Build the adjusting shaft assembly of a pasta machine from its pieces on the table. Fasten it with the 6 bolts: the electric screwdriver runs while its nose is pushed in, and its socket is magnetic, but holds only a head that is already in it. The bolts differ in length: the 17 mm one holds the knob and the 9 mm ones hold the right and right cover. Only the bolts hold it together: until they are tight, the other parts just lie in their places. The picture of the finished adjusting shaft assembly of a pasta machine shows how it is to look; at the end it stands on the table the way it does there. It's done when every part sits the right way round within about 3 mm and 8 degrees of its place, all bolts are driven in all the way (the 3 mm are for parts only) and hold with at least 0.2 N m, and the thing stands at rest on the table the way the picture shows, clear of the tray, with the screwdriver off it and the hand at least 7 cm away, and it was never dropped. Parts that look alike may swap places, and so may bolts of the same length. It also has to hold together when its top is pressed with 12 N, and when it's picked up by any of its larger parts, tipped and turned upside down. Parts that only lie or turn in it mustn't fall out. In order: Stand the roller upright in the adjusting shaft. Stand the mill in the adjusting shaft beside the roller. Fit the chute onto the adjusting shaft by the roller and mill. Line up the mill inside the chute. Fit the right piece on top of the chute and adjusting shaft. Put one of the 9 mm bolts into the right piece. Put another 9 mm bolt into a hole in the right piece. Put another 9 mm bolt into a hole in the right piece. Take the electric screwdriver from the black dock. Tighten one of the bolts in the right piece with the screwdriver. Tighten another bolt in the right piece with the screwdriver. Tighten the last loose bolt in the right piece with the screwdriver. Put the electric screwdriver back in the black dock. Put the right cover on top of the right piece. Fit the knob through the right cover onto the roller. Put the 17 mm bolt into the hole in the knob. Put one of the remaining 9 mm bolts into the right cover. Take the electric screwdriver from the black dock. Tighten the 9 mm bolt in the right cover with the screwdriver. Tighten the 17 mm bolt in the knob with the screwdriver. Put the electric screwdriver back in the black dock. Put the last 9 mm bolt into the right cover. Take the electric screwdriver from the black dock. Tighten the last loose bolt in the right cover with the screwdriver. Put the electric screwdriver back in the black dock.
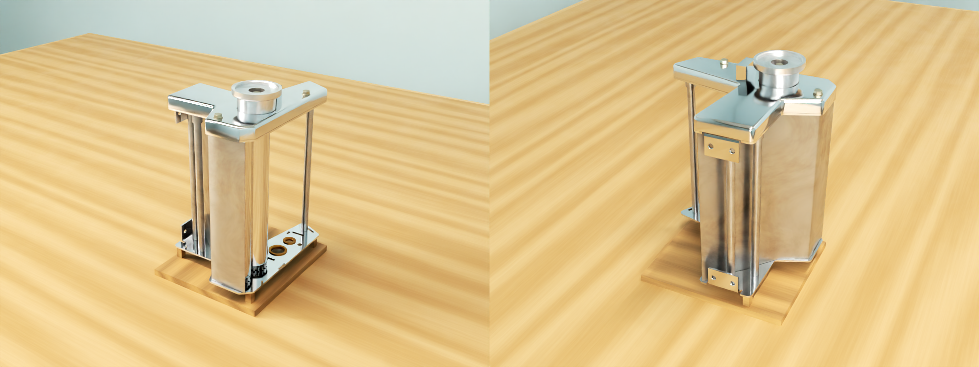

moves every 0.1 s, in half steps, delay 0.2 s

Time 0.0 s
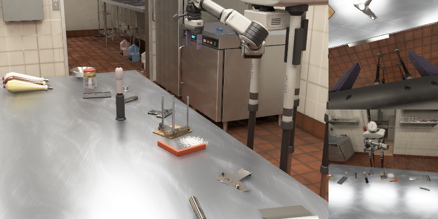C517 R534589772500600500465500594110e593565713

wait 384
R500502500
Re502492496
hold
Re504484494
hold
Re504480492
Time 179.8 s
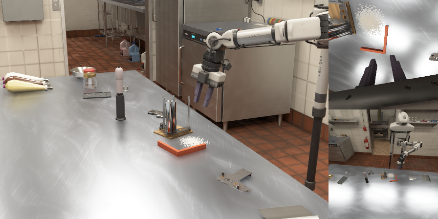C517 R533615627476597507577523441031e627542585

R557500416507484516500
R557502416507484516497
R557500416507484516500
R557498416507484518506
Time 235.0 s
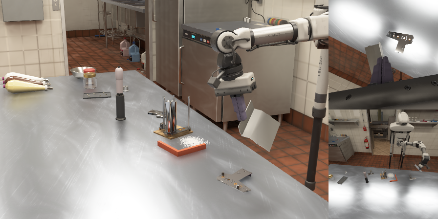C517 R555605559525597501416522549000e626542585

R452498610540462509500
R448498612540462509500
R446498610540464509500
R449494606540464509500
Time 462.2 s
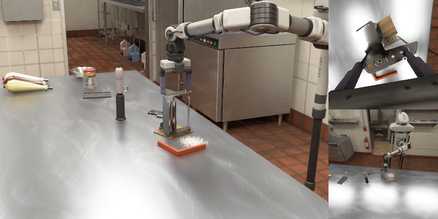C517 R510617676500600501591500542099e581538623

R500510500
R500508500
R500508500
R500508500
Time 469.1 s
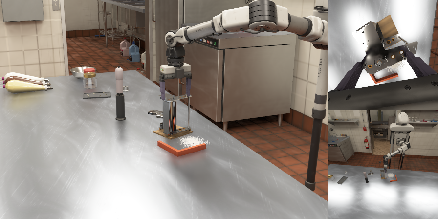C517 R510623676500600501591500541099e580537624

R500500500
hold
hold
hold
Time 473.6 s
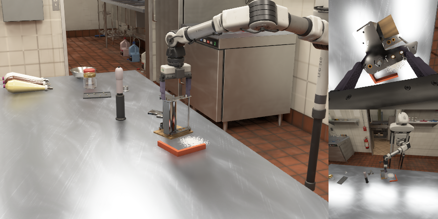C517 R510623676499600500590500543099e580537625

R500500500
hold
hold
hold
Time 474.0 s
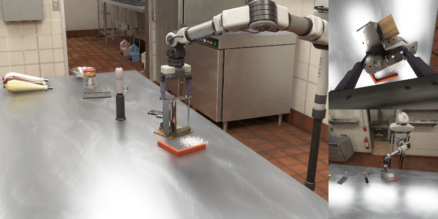C517 R510623676499600500590501543099e580537625

hold
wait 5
R502500500502504498500
R502500500502508498500
R500502500500508498500
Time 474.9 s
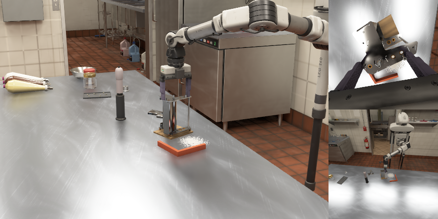C517 R510623676499600500590500543099e580537625

hold
R500502500500502500500
hold
R500500502502502500500
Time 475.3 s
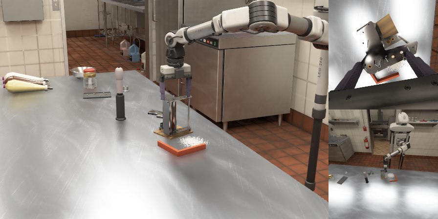C517 R510623676500600500592500539099e580538625

hold
hold
R500502500500500500500
hold
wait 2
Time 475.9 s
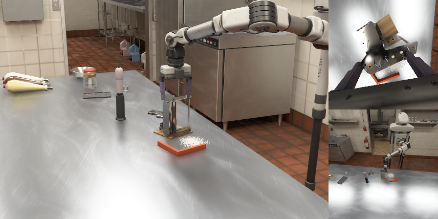C517 R510623676500600501593500538099e580538624

hold
hold
hold
R500500502
R500498502500498500500
R500496502500496500500
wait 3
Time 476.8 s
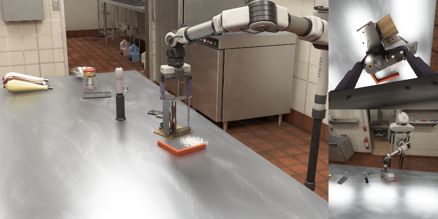C517 R510623676500600500592500539099e580537624

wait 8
R502500502
R502502502
R502504500
R502506500
R502508502
R500500500
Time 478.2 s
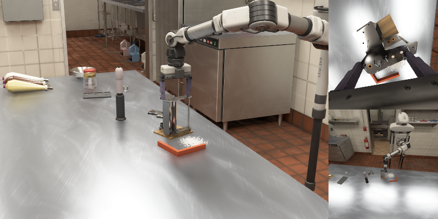C517 R510623676499600500592500539099e580537624

hold
hold
hold
hold
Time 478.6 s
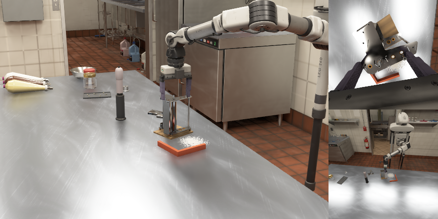C517 R510623676500600500592500539099e580537624

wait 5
R502500500500498500500
R502500500502492498500
R500500500502488498500
R500502500500490498500
R500502500500492500500
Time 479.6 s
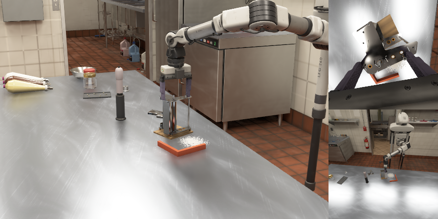C517 R510623676500600501591500541099e580537624

R500502500500494500500
R502502500500496500500
hold
hold
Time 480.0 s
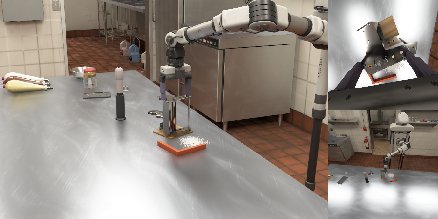C517 R510623676500600501588500547099e580537625

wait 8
R500500500
R500498500
R500496500500502498500
R502496498500510500500
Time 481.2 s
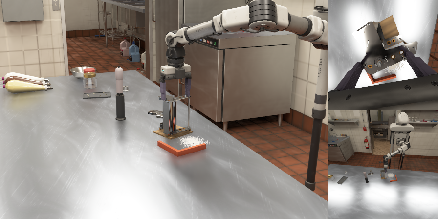C517 R510623676500600501588500548099e580537625

R502498498500512500500
R502498498500508500500
hold
hold
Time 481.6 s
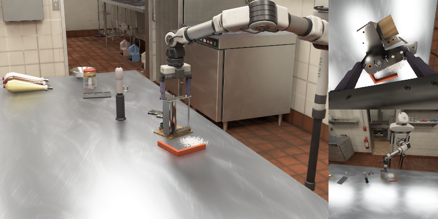C517 R510623676500600501591500542099e580537624

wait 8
R500500500
R500502500
R500504500
R502506500
R500500500
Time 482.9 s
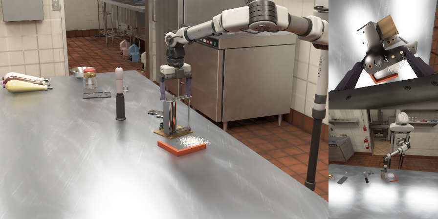C517 R510623676500600501591500542099e580537624

hold
hold
hold
hold
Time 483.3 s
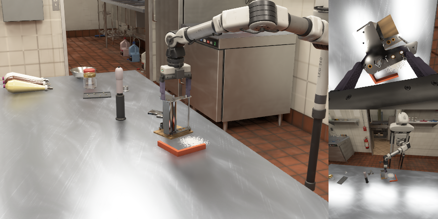C517 R510623676500600501591500542099e580537624

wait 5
R500500502500496500500
R500500502500494500500
R500500500500494500500
R500502500500494500500
R500502500500494500500
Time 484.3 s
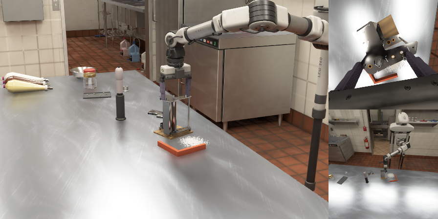C517 R510623676500600501590500544099e580537625

R500502500500496500500
hold
R502500500502498498500
hold
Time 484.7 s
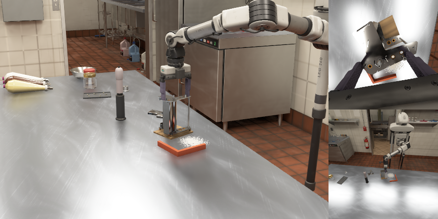C517 R510623676499600500588500547099e580537625

hold
R500502500
hold
R500502500500500500500
hold
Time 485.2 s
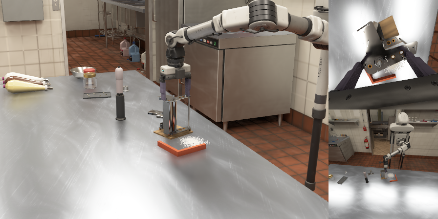C517 R510623676500600501588500548099e580537625

hold
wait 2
R500500500500502500500
R500496500500506500500
R500496500500508498500
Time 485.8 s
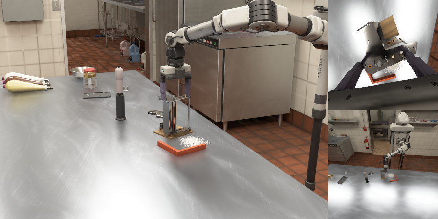C517 R510623676500600501588500548099e580537625

R500496500
hold
hold
hold
hold
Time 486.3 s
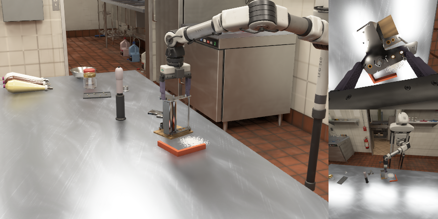C517 R510622676501600501590499545099e580537625

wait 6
R500502500
R500504500
R500506500
R500504502
R500500500
hold
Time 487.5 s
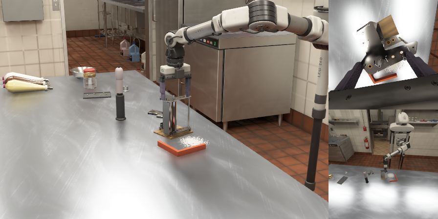C517 R510623676500600501590499545099e580537625

hold
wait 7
R500500500500504502500
R500500500500510502500
R500500500500510500500
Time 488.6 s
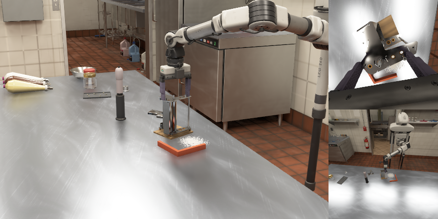C517 R510623676500600501590499545099e580537625

R500502500500506500500
R500502500500504500500
hold
R500502500502502500500
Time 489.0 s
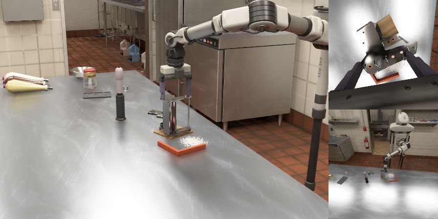C517 R510623676500600500592500539099e580537625

hold
hold
hold
hold
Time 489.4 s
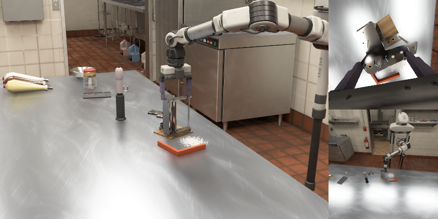C517 R510623676499600501593500538099e580538624

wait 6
R500498500500496498500
R500496500500494498500
R498496502500494500500
hold
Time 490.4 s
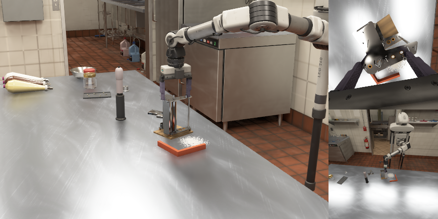C517 R510623676500600501592500539099e580538624

R500498500
R500498500
hold
hold
hold
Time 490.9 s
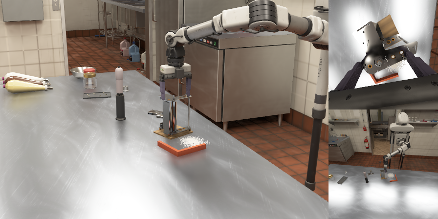C517 R510622676500600501591500541099e580537625

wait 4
R500502500
R500504500
R500506500
R500506500
R500500500
hold
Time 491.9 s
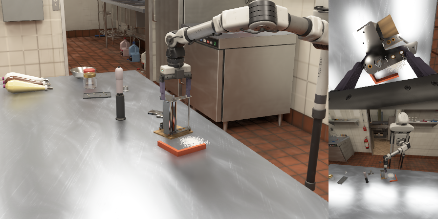C517 R510623676500600501591500541099e580537625

hold
hold
hold
hold
hold
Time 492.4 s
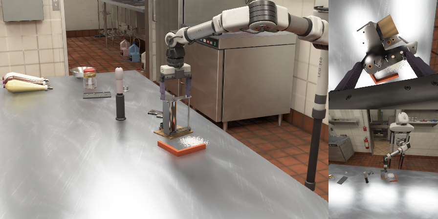C517 R510623676500600501591500541099e580537624

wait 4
R500500500500496500500
R500500500500492500500
R500502500500492500500
R500502500500494500500
R500502500500494500500
hold
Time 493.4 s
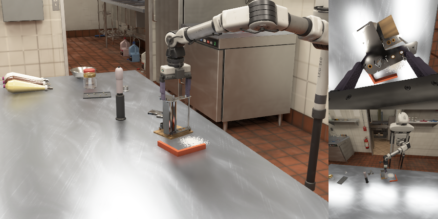C517 R510623676500600501589500545099e580537625

hold
R500502500
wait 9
R500500500500502498500
R500496500500508498500
R500496500500508500500
